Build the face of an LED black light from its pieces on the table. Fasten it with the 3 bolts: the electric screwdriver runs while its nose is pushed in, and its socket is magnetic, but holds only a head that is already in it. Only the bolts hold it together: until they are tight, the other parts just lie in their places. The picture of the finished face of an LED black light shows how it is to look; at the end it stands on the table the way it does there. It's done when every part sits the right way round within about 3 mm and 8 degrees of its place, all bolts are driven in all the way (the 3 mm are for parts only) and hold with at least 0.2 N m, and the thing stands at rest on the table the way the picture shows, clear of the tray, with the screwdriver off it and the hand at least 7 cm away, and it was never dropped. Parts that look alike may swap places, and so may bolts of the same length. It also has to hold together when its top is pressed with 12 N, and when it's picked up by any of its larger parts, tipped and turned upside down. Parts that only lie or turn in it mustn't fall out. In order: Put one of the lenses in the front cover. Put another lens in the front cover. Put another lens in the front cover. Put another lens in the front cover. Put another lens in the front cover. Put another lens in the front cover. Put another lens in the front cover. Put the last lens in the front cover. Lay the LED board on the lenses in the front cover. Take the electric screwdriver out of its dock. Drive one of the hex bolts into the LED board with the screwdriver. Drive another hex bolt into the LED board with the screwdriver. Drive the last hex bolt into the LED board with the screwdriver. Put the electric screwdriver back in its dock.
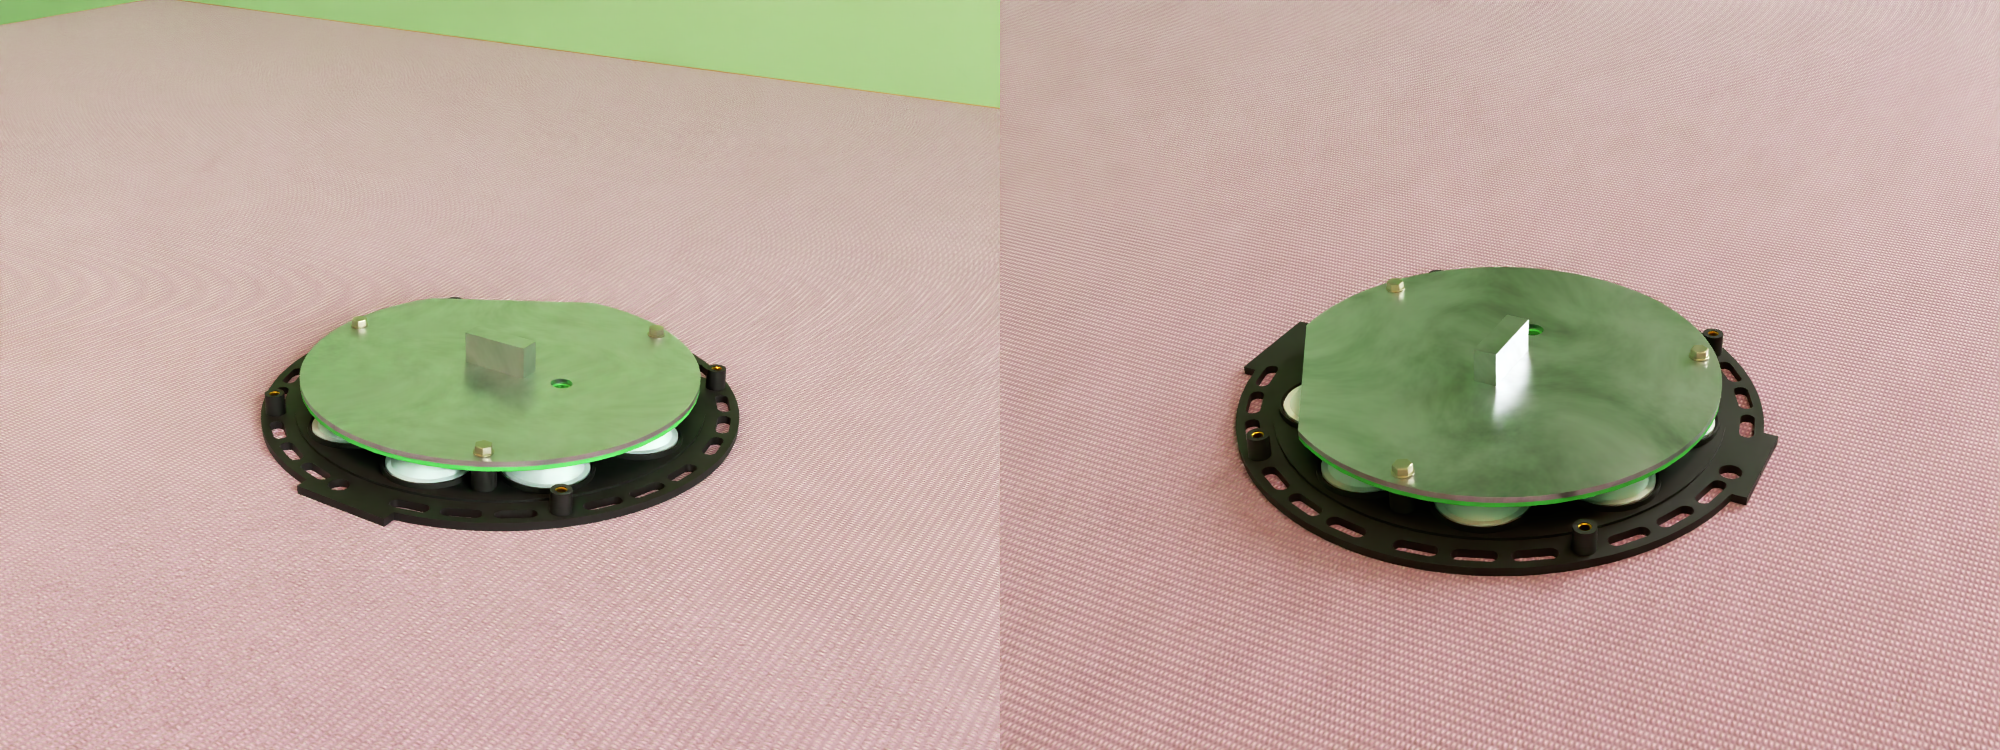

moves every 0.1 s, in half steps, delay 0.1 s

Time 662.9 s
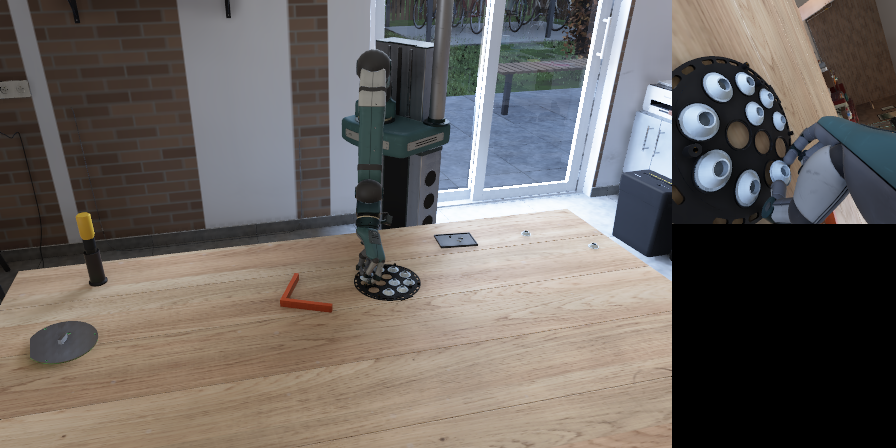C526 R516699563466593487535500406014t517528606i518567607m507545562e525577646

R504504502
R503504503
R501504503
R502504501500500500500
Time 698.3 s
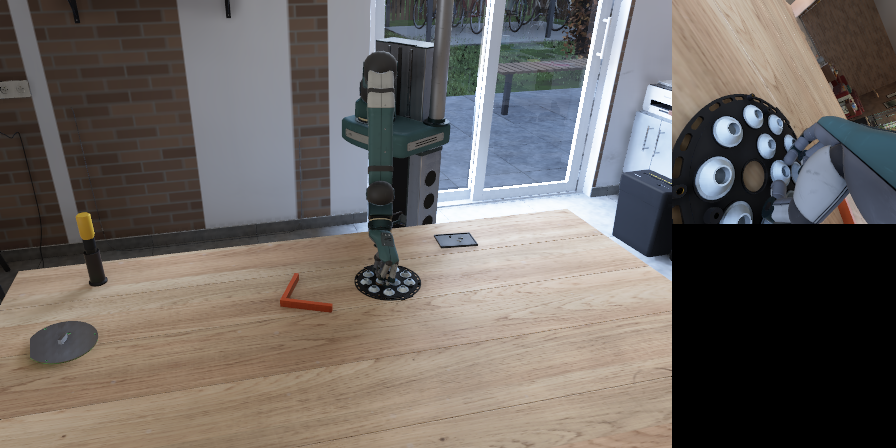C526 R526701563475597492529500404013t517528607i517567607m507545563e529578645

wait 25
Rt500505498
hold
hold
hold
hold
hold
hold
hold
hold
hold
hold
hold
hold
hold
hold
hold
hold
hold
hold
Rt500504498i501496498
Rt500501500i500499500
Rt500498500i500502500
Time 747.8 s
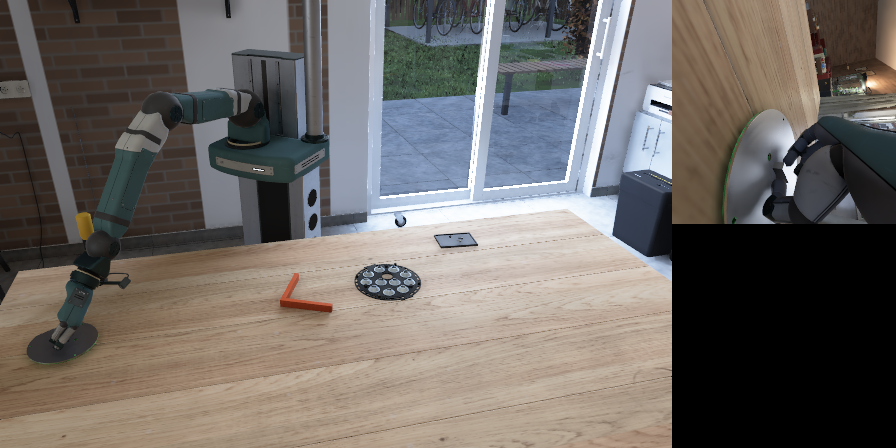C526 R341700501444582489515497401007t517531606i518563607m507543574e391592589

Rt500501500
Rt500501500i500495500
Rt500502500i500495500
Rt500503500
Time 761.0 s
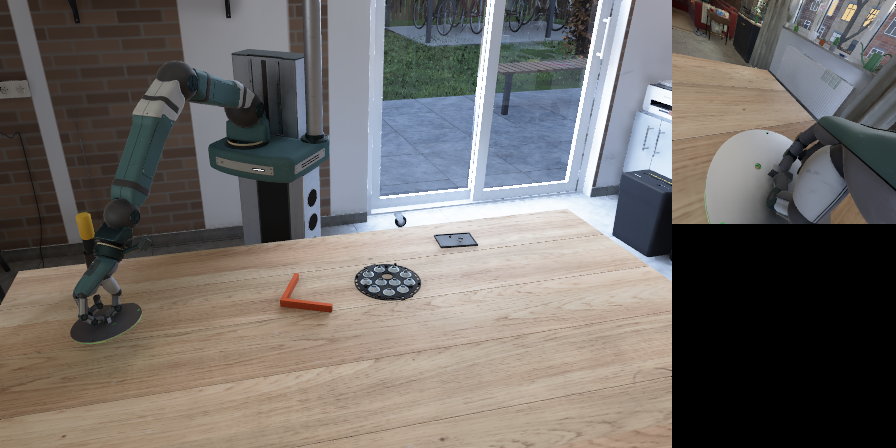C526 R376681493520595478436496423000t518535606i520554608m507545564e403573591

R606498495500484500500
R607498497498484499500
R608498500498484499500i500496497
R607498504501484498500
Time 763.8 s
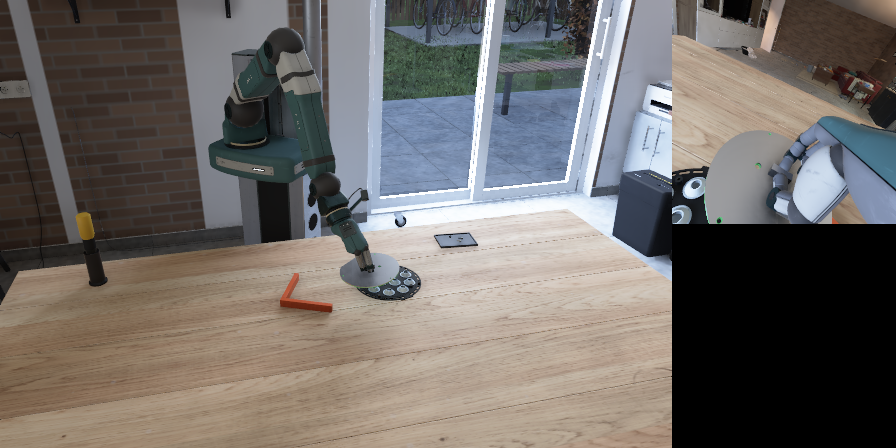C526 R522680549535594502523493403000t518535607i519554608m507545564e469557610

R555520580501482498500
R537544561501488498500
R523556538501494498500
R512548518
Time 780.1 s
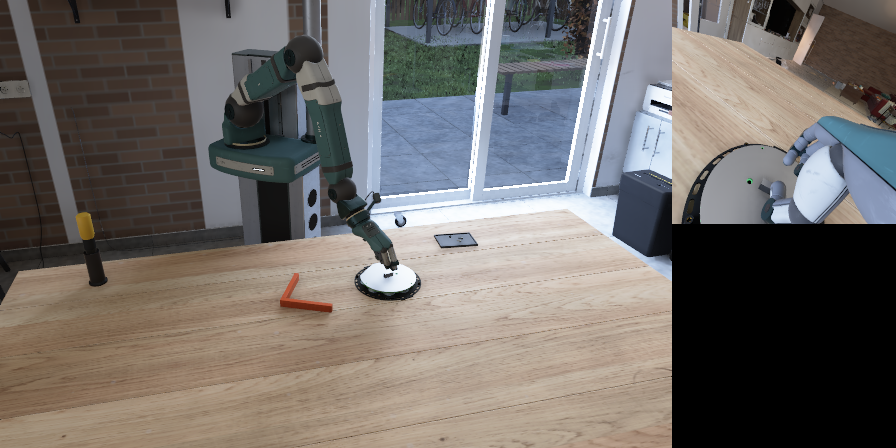C526 R532689565529595505542492409013t517527606i517567608m506543574e478562612

R502486501
hold
hold
hold
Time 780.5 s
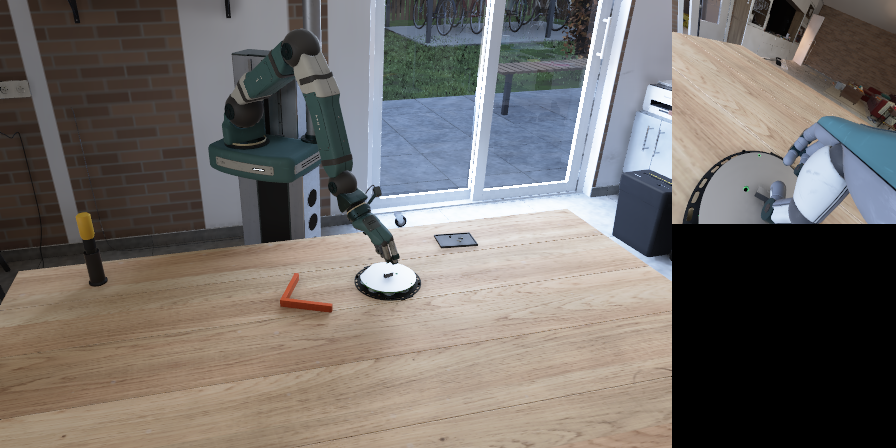C526 R532686565529595505542492409013t517527606i517567608m506543574e476559614

hold
B499500499
R493500495498502499500 B493500491
R480500485498504499500 B482500475
R461500473500510500500 B470501458
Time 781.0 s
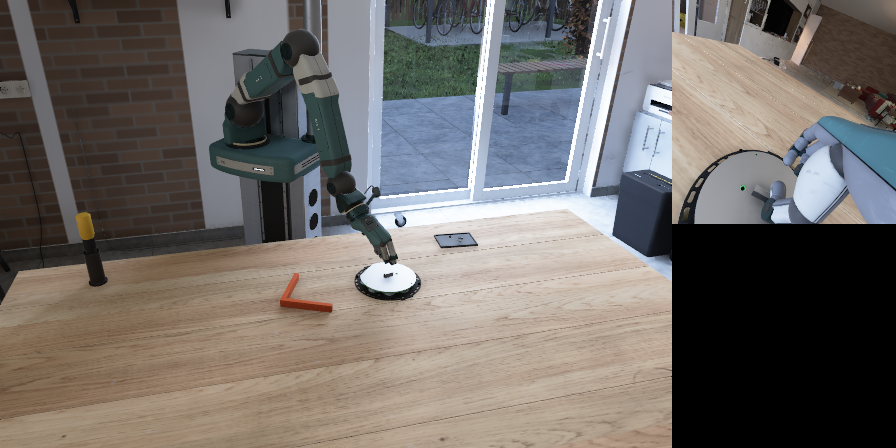C526 R529686563530595503537491408013t517527606i517567608m506543574e475559615

R449498468500514500500 B460502444
R446498469500512500500 B454503437
R455500477499510502500 B452503435
R471500488 B453503437
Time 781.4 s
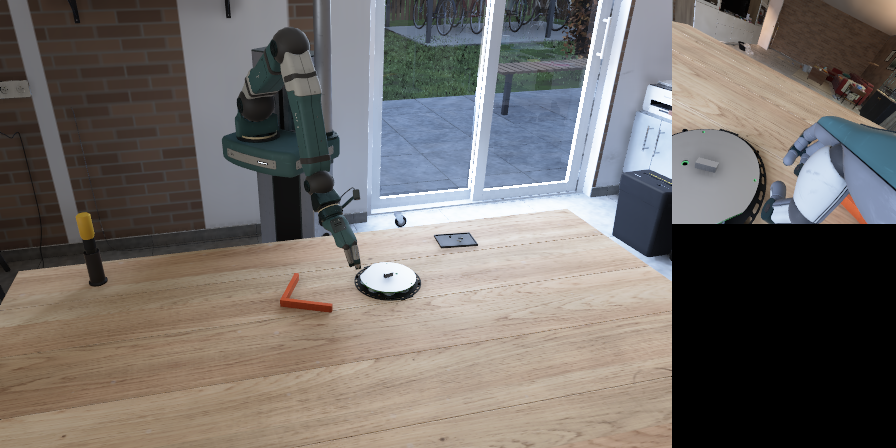C526 R505686560530595495511491401013t517527606i517567608m506543574e468558622

R493500497 B459502445
R514500504500498500500 B468501457
R537500509500492500500 B480501473
R554500512500488500500 B490500490
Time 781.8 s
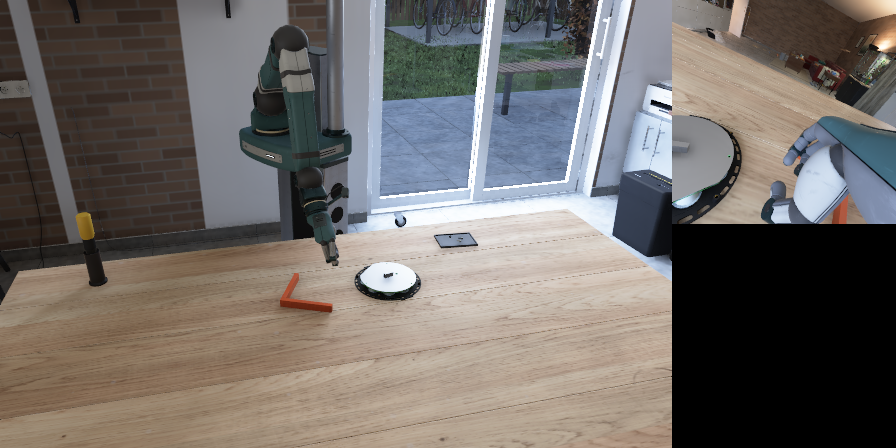C526 R499686564529595492500491400013t517527606i517567608m506543574e469558631

R567500517500486500500 B491500509
R576500526500484500500 B483500527
R584500533500484500500 B471499544
R578498535500484500500 B462498557
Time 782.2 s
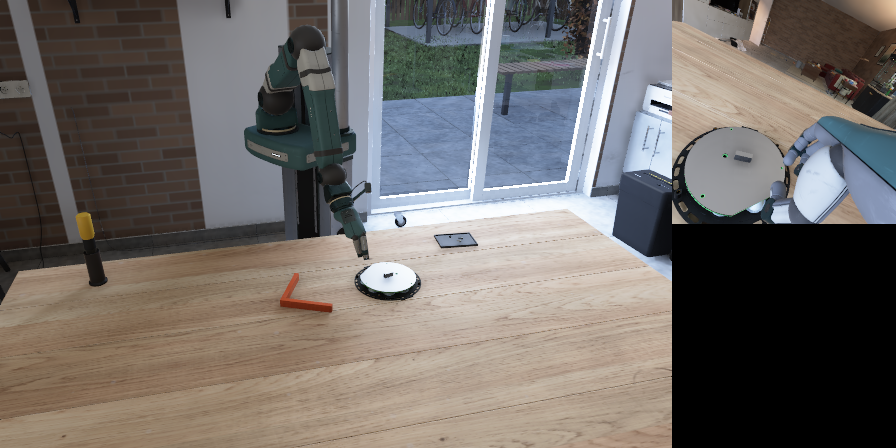C526 R523686575530595496515491401013t517527606i517567608m506543574e480559636

R566498534500486500500 B456498564
R545498528500490500500 B455497566
R523500518 B456498564
R504500506 B462498554
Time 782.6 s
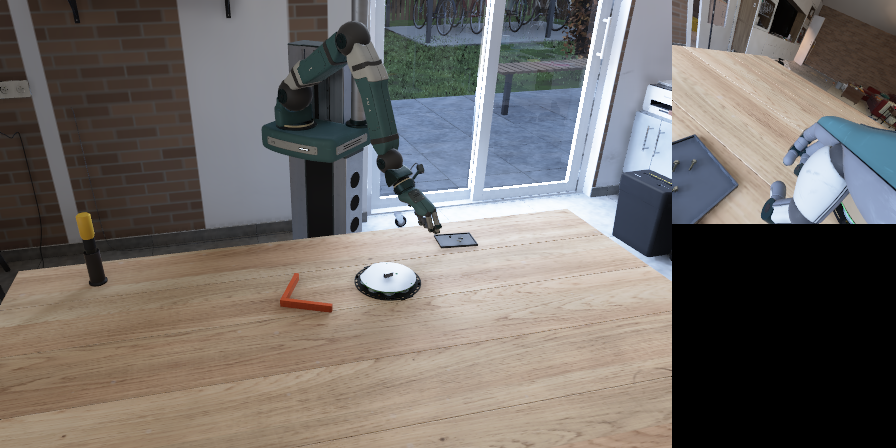C526 R571686612529596505542492410013t517527606i517567608m506543574e510560659

R483500489501504498500 B471499542
R466498473501508498500 B482499526
R454500459501512498500 B493500510
R453500456500512500500 B500500506
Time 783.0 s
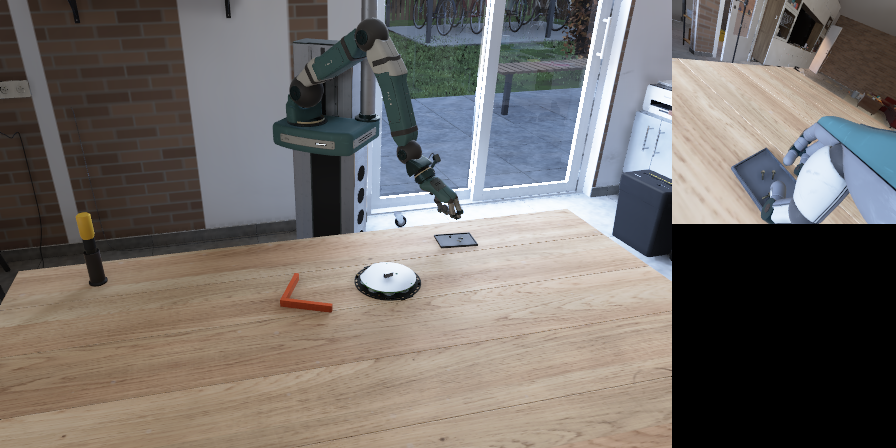C526 R584685629529595507548491413013t517527606i517567608m506543574e524559674

R469500472500508500500 B502500513
R496500498500500500500 B503500524
R516500518500496500500 B504500534
R524500525500492500500 B505500543
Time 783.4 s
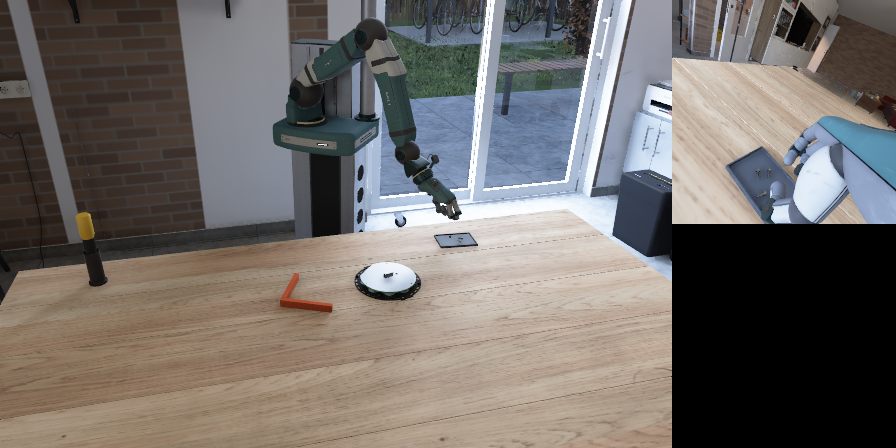C526 R585686630529595507549491413013t517527606i517567608m506543574e524559673

R525500528500492500500 B506500551
R524500530500492500500 B507500557
R522500531500492500500 B507500564
R516500529500494500500 B508500569
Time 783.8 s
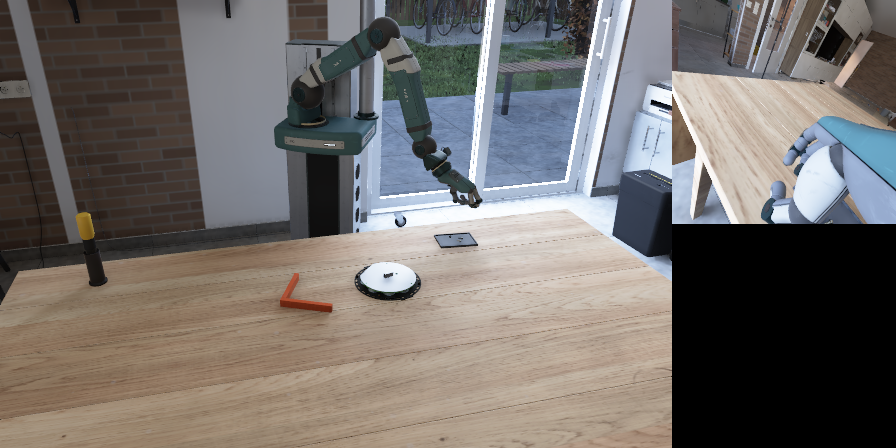C526 R606686656526595514569491428013t517527606i517567608m506543574e536559684

R513498527500494500500 B508500574
R511498524 B509500578
R509500521500496500500 B509501580
R505500515 B509501581
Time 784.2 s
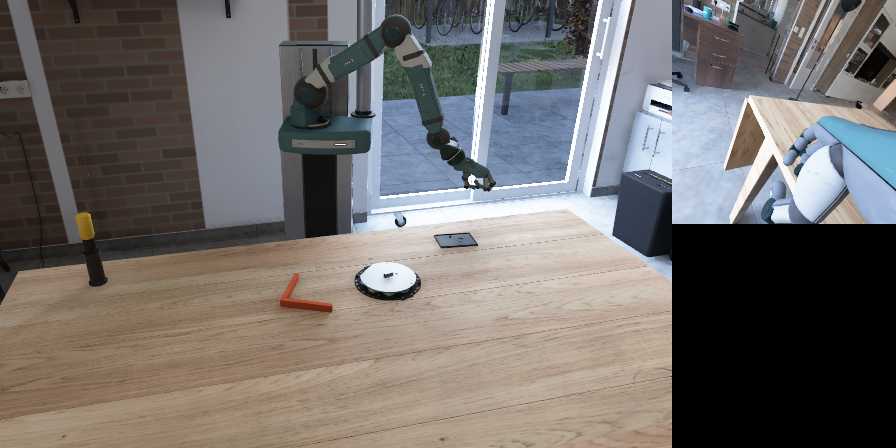C526 R619686684522595520584492446013t517527606i517567608m506543574e543559694

R502500510500498500500 B509501581
B509501580
B509501578
R500498496 B508501575
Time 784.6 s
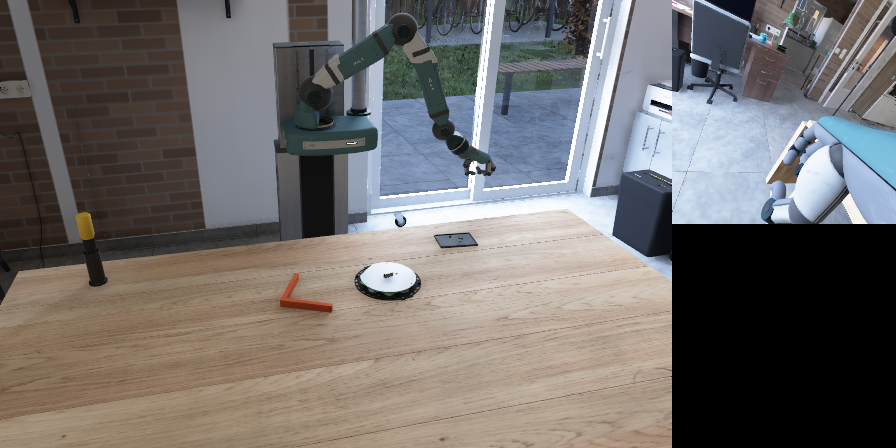C526 R625686718516595525595492469013t517527606i517567608m506543574e550560708

R500498489501502498500 B508501571
R501500483501504498500 B507500565
R501500477500504500500 B507500558
R503500473500506500500 B506500551
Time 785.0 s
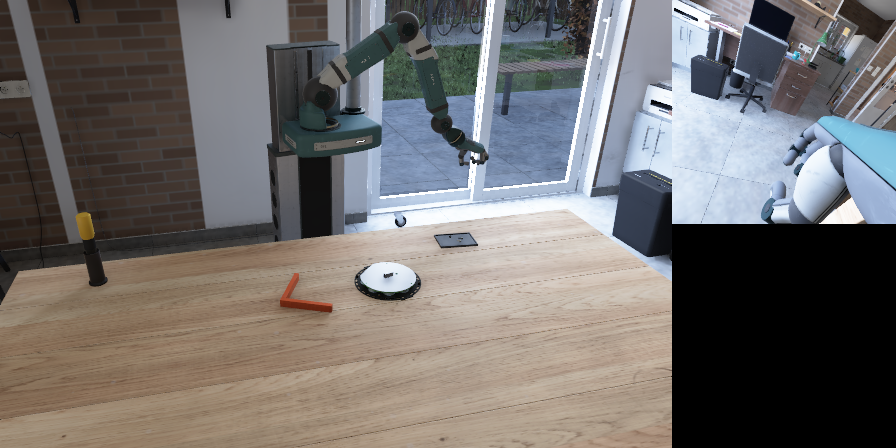C526 R625686743512595528599491488013t517527606i517567608m506543574e552560719

R503500471500506500500 B505500545
R505500467500506500500 B504500536
R508498464500508500500 B503500527
R509500458500508500500 B502500517
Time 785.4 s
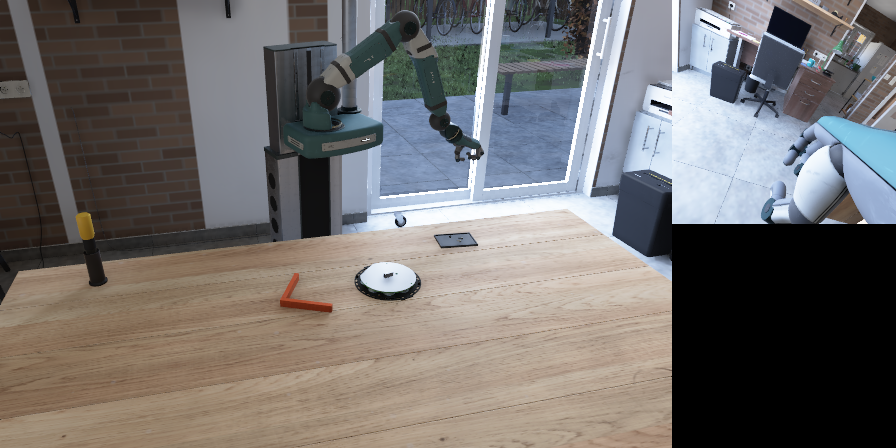C526 R623686753510595529600491496013t517527606i517567608m506543574e554559725

R509500458500508500500 B501500508
R509500458500508500500
R507500464500506500500
R504500476500504500500
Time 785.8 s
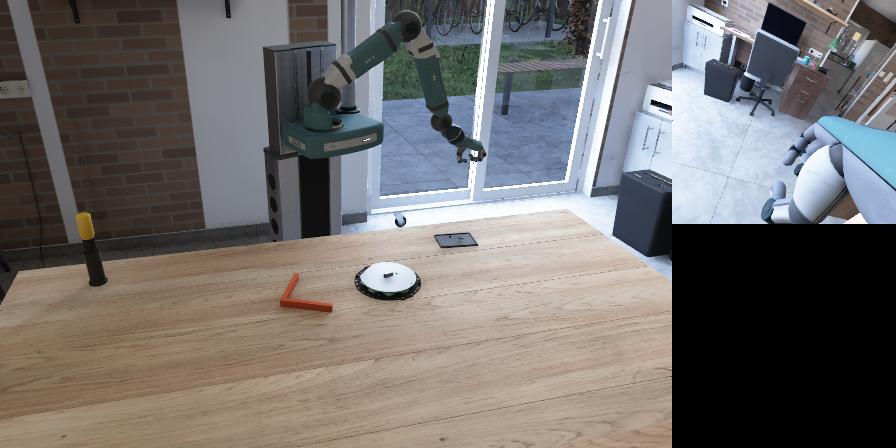C526 R625686746511595528599491491013t517527606i517567608m506543574e555559721

R503500488500502500500
hold
hold
R499498497
hold
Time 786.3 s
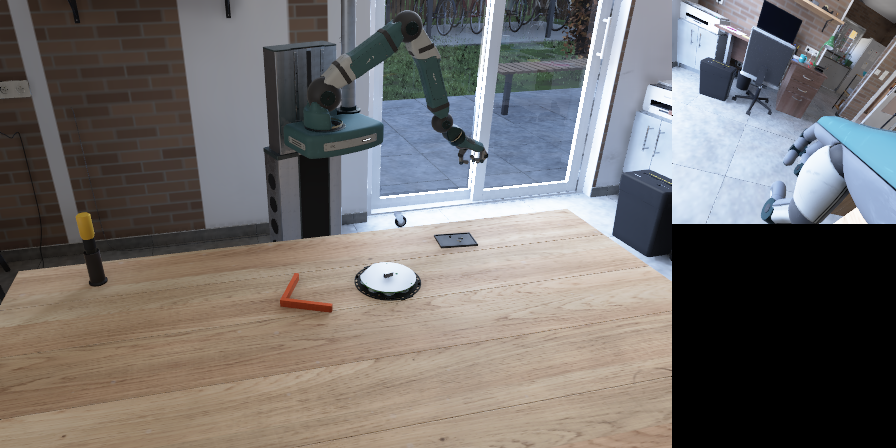C526 R625686745511595528599491490013t517527606i517567608m506543574e555559721

R500500500
R500500500
hold
R498494499
R500482500
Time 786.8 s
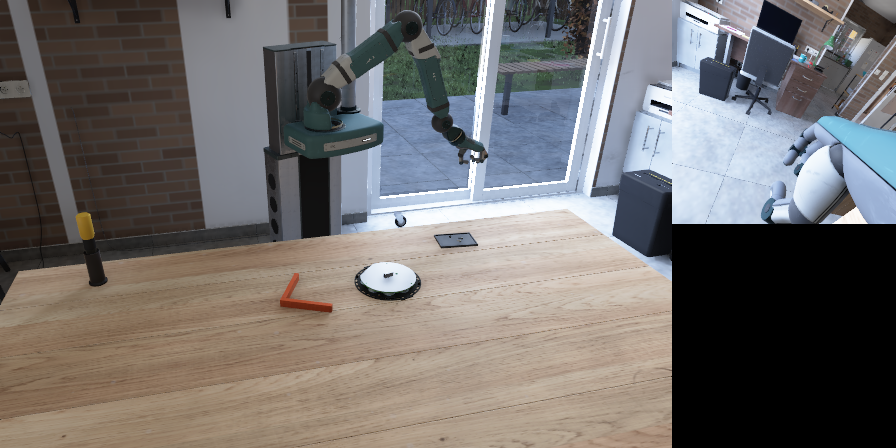C526 R625686744511595528599491490013t517527606i517567608m506543574e555559721

R500468500
R500458500
R500458500
R500466500
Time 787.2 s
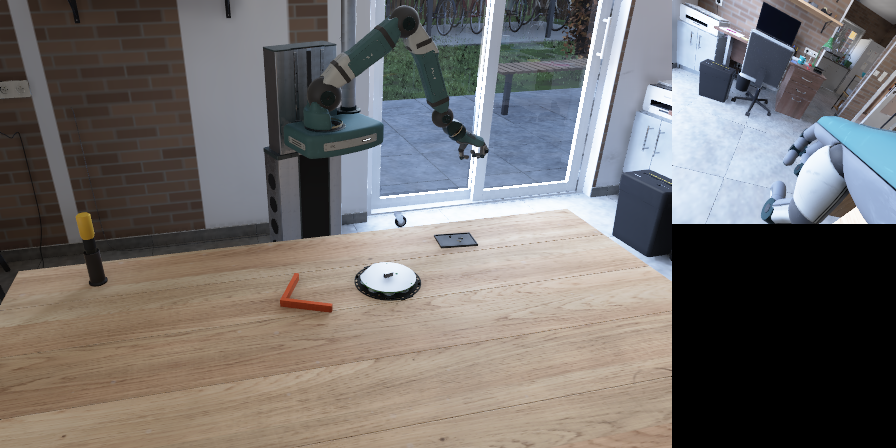C526 R625679744511595528599491490013t517527606i517567608m506543574e551555720

R500478500
hold
hold
hold
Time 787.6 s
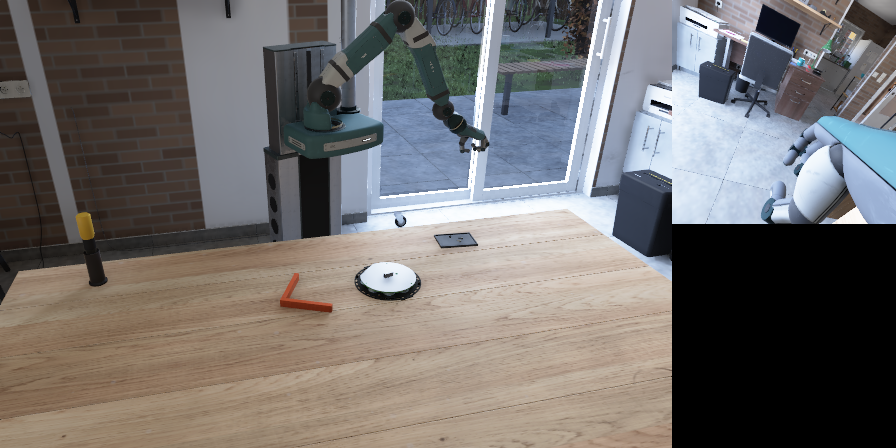C526 R625674744511595528599491490013t517527606i517567608m506543574e548551719

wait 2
Rt504502501i500501500m500501501
Rt523513503i501504499m500503508
Rt542530497i502507498m499511520
Rt544546484i503509497m499526528
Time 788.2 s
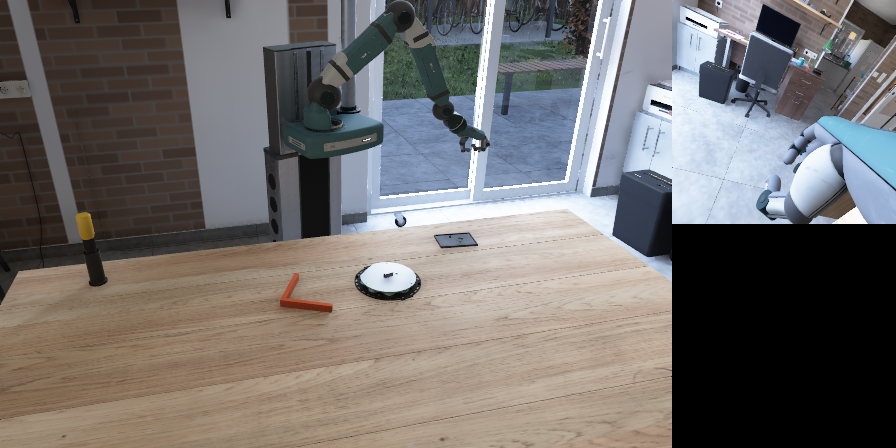C526 R625675744511595528599491490009t531533610i518569607m506545579e548551719

Rt527555471i504510498m499537528
Rt507543473
Rt497524484i503504500
Rt495509494m500506501
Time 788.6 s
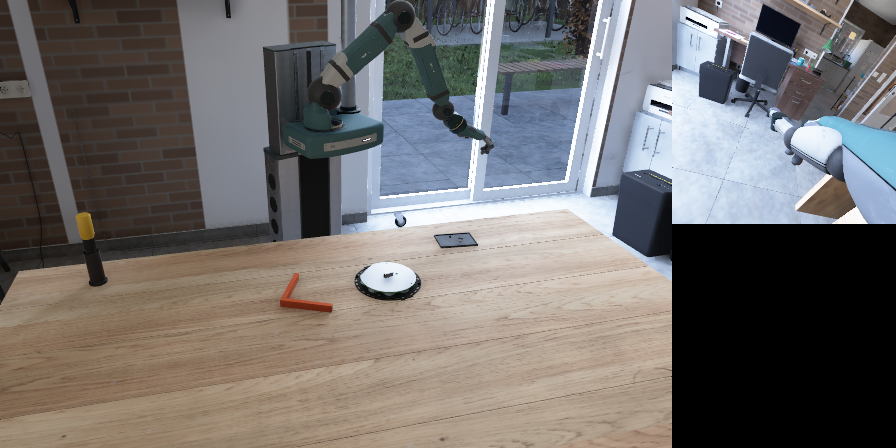C526 R625675744511595528599491490000t568593581i522580605m505582611e548551719

Rt497503499
Rt498501501
Rt499501500
R501494498
R503476497
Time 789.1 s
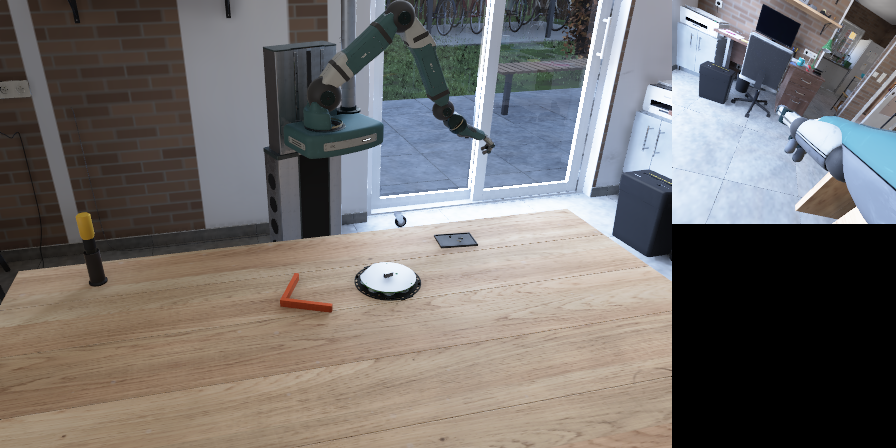C526 R625675744511595528599491490000t565595580i523580605m505584611e548551719

R506458492498502499500
R513450469496504498500
R521454444495506496500
R531470422493508495500
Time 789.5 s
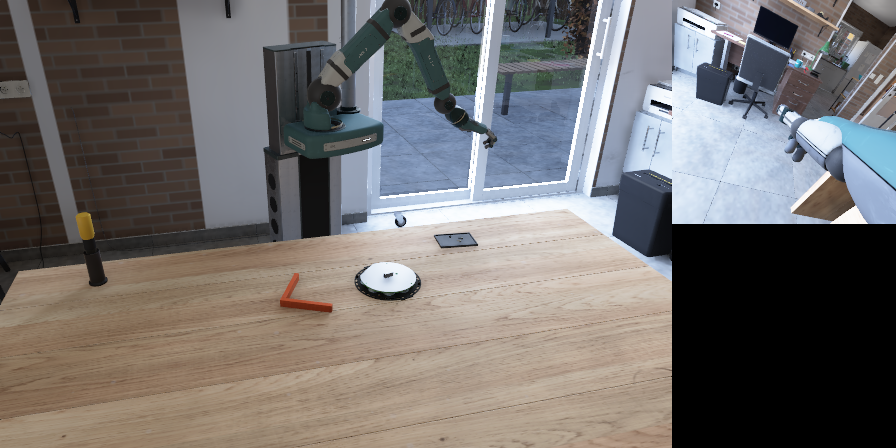C526 R627666740513596526599490489000t565596579i523580605m505584611e544546715

R533488406491510496500
R532496398489510495500
R526496396490510494500
R519494393490512494500
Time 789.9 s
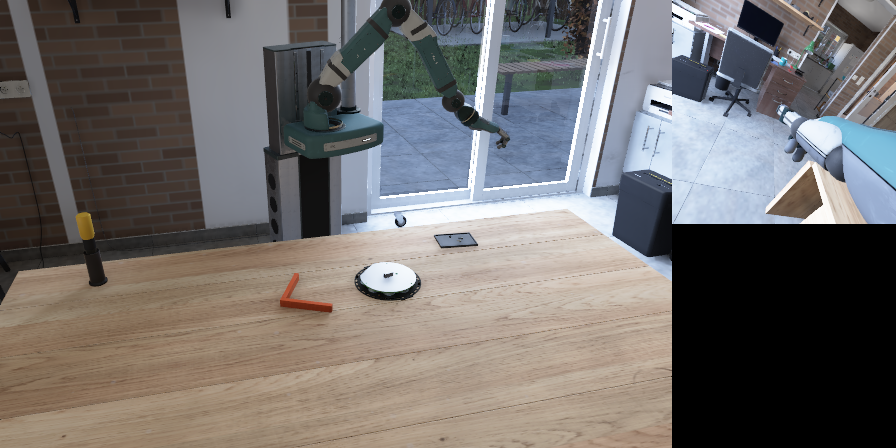C526 R634663720518597519597485483000t565596579i523580605m505584611e545546707

R514494389489512495500
R512498390488512497500
R510502389488510497500
R507500390488510497500
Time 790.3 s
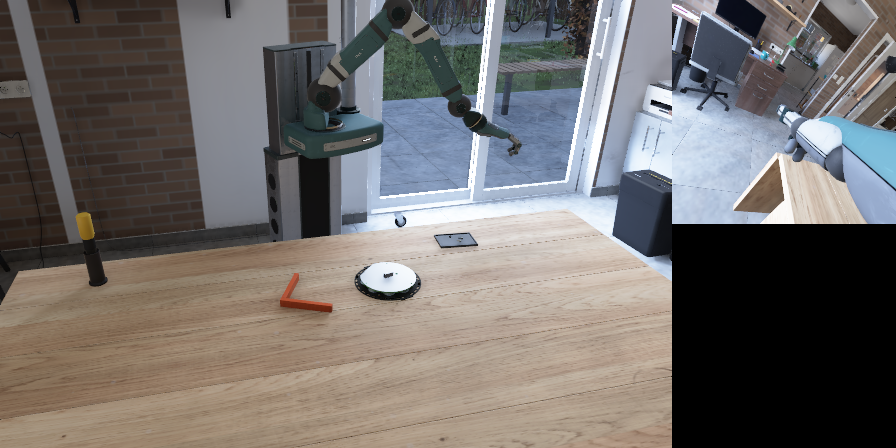C526 R638662697522597510595481476000t565596579i523580605m505584611e545547698

R503498390489512495500
R495496389488512497500
R490496390487512499500
R488496389487512499500
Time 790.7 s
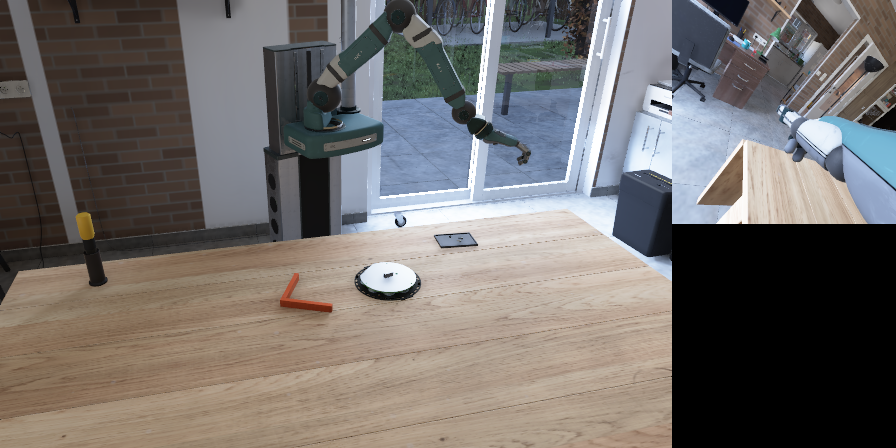C526 R638662673524597500592477470000t565596579i523580605m505584611e545548690

R485496387487512499500
R479496389487512499500
R473498393487512499500
R469496394487512501500
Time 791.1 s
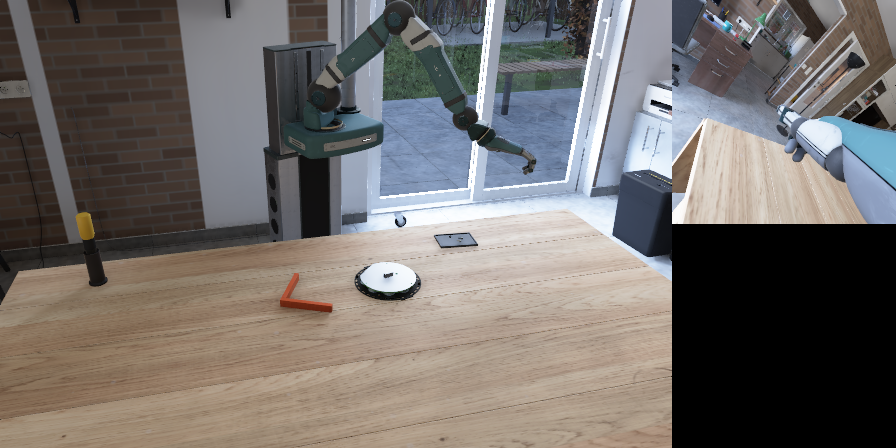C526 R634661650525596490589473464000t565596579i523580605m505584611e543549681

R465494392488512502500
R464496396488512502500
R460498399488510502500
R456500399488510502500
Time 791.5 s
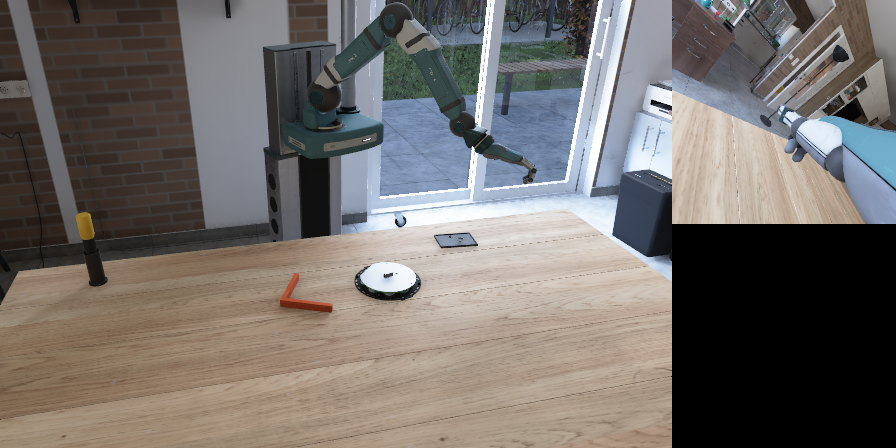C526 R627660627523595480587471459000t565596579i523580605m505584611e540550673

R451498399488512502500
R448498402488512503500
R445498403488512503500
R442500406488512503500
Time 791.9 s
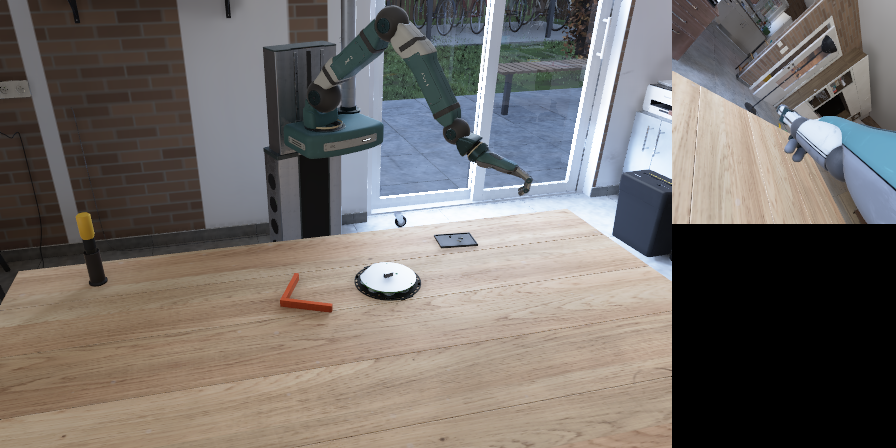C526 R617660606519594470584469455000t565596579i523580605m505584611e536551665

R438500409490512504500
R435498412490512504500
R432498413489512506500
R429498416489510506500
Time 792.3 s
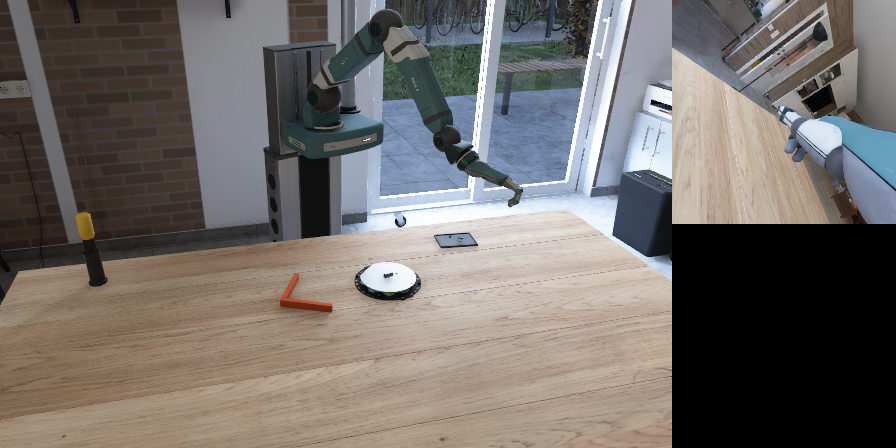C526 R605660589514592463581468450000t565596579i523580605m505584611e533552660

R427498421489512506500
R423498424491512505500
R421496425491512507500
R418496426491512507500
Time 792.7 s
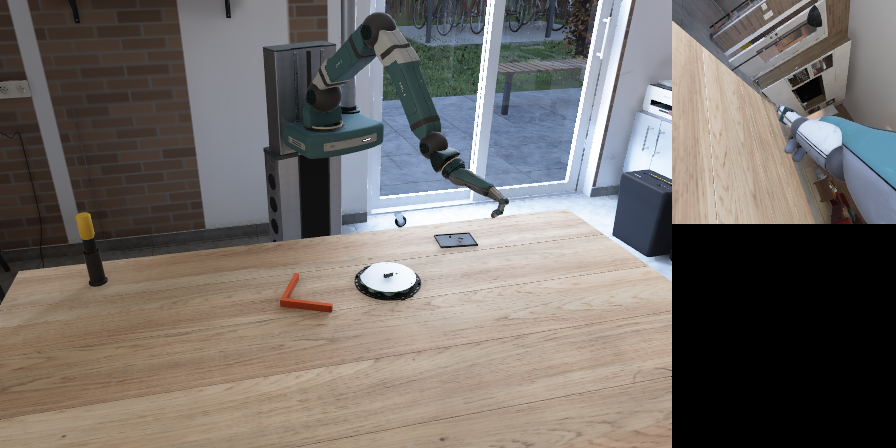C526 R590659571506589455578467446000t565596579i523580605m505584611e527554653

R417498430491512507500
R415496434491512507500
R412494437491512507500
R411498439490512509500
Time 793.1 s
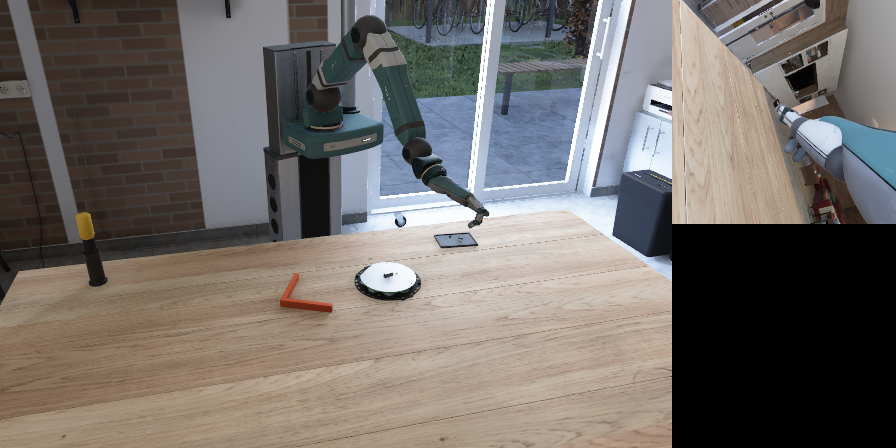C526 R570658555497586449574467441000t565596579i523580605m505584611e518555647

R411500439492512510500
R409498442492512510500
R405496447492512510500
R401496452492512508500
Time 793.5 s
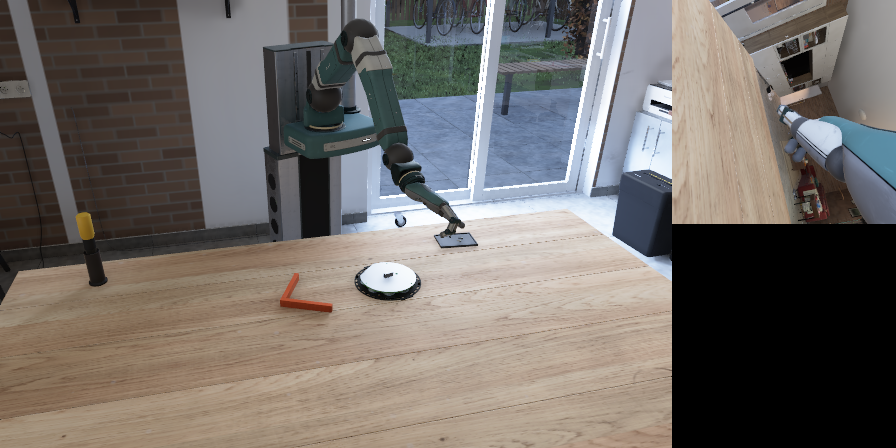C526 R550658542487582444571468437000t565596579i523580605m505584611e511557642

R399498455494512508500
R399500457494512510500
R398502459494512510500
R396500465494512510500
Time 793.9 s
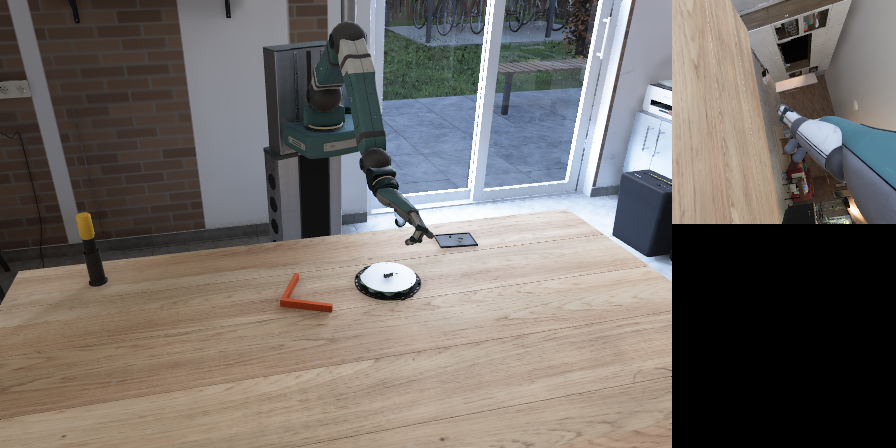C526 R528657532476578442567470432000t565596579i523580605m505584611e503558638

R395496471494512510500
R393496475494512510500
R393500477496512509500
R394502479496512509500
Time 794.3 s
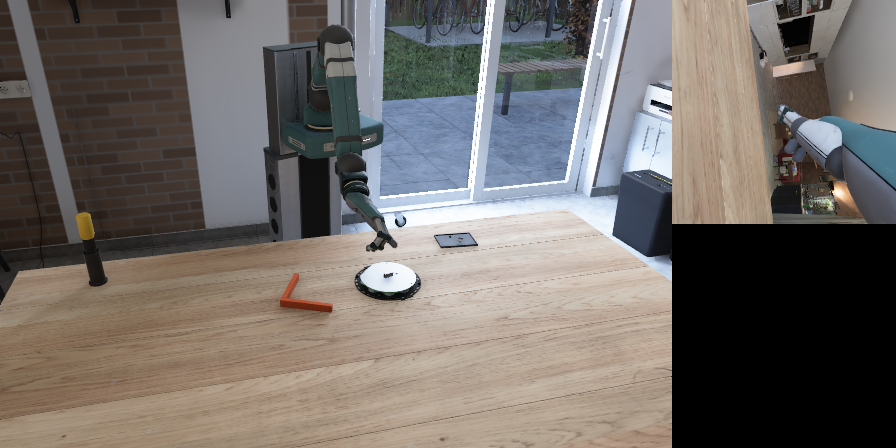C526 R506657526466573441563471428000t565596579i523580605m505584611e495560636

R393502481495512511500
R390502484495512511500
R388502488495512511500
R389500495495512511500
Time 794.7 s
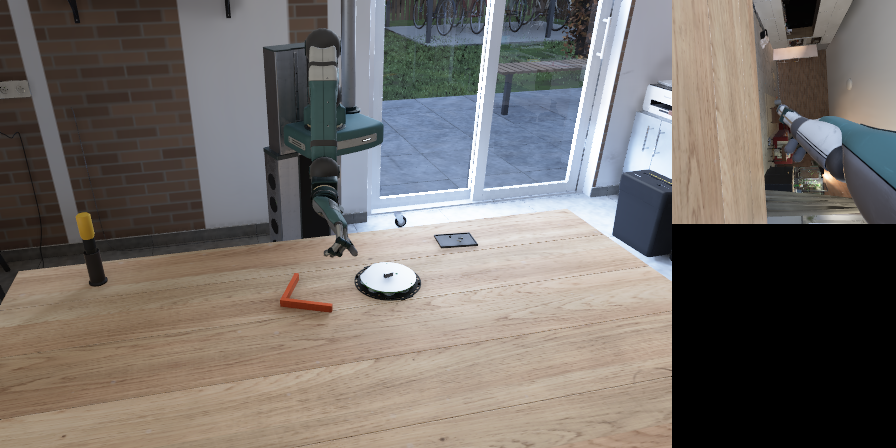C526 R482657522455569443558474423000t565596579i523580605m505584611e486562634

R390496499498512510500
R391494502498512510500
R391496506497512512500
R392498509497512512500
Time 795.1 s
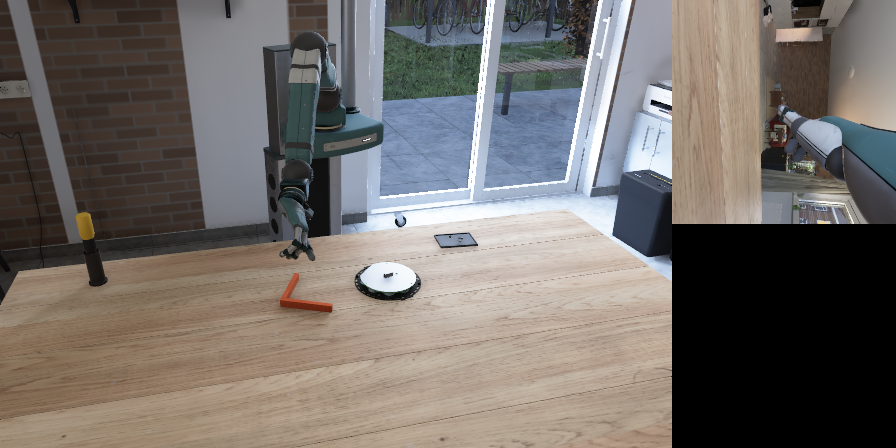C526 R462657522446564446553476419000t565596579i523580605m505584611e479563634

R392498509498512510500
R391498513500512511500
R391500517500512511500
R395500519500512511500
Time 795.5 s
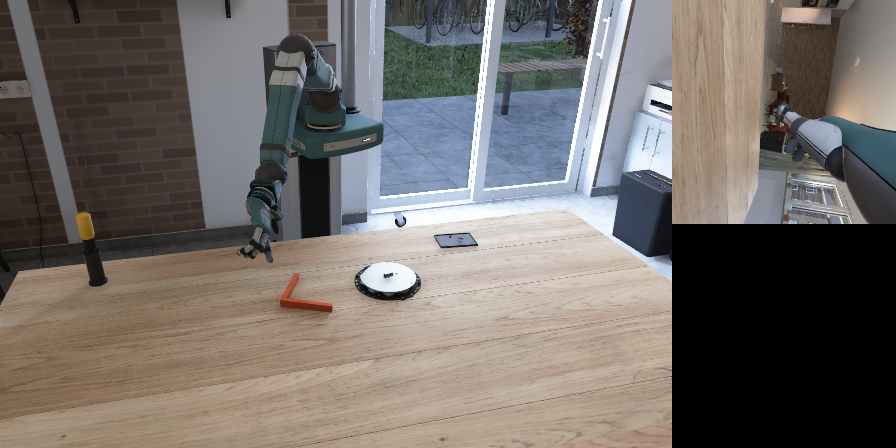C526 R435656525435558451547480414000t565596579i523580605m505584611e468565634

R396498521500512511500
R395500527500512511500
R395500532500512511500
R396498536500512511500
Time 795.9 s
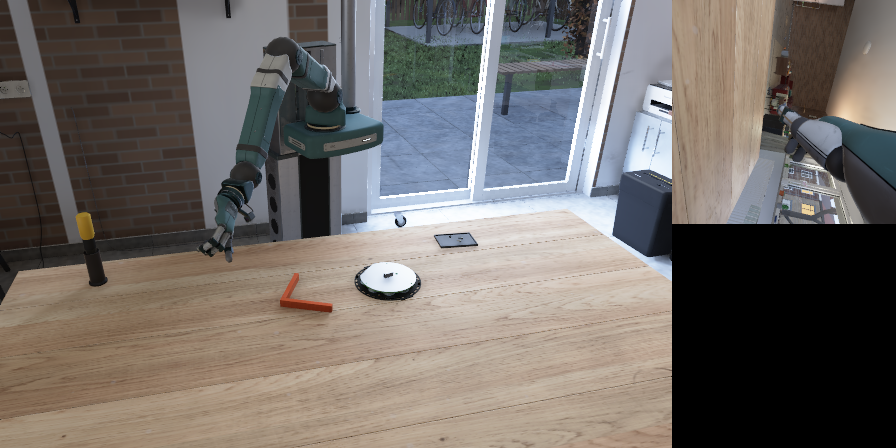C526 R413656530426553458540484410000t565596579i523580605m505584611e459567636

R405498534500512511500
R443500522
R479500509501502503500
R497500503
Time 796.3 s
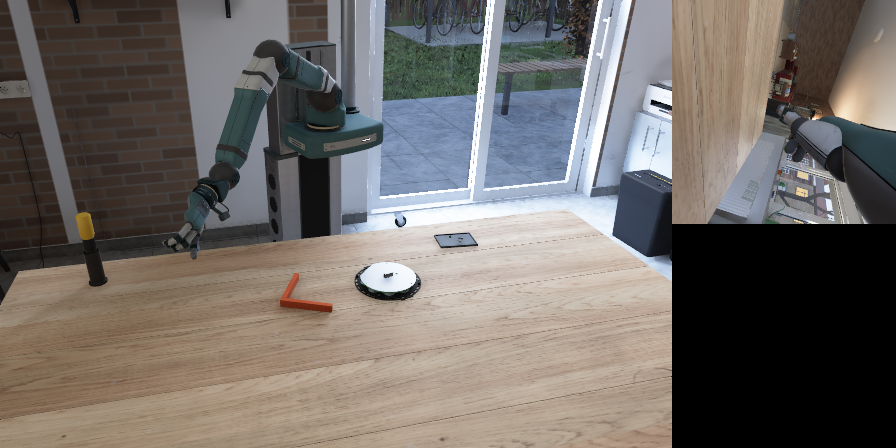C526 R397655536421548463535486407000t565596579i523580605m505584611e455569638

hold
hold
hold
R482500507499502502500
R443498522502508505500
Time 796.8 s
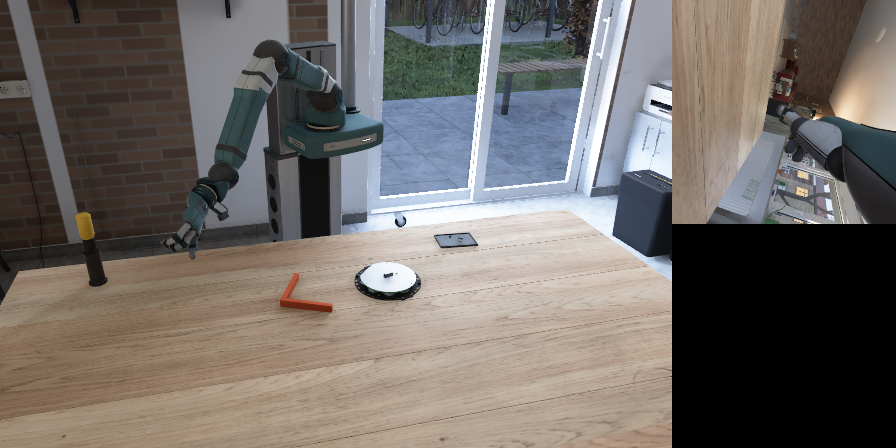C526 R397655536420548463535486407000t565596579i523580605m505584611e454569638

R414498535502512510500
R403496544502512512500
R404496548502512510500
R407496552502512510500
